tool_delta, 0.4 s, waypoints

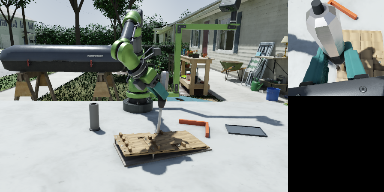R 66 179 762, 61 71 36, 54 -4 -84, 30. Camera 359, 0 24 97, 100 -1 0

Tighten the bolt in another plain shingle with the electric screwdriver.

R494500504500500500471
